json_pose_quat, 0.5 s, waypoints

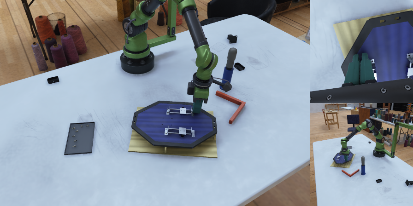R 462 20 65, -3 -5 -100, 82 -57 0, 6. Camera 1015 -469 768, -64 36 -68, 49 87 -1
{"arm": {"position": [0.462, 0.020, 0.065], "rotation": [0.014, 0.886, 0.462, -0.022], "gripper": 0.006}}

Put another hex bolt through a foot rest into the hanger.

{"arm": {"position": [0.462, 0.022, 0.063], "rotation": [0.010, 0.887, 0.462, -0.021], "gripper": 0.000}}
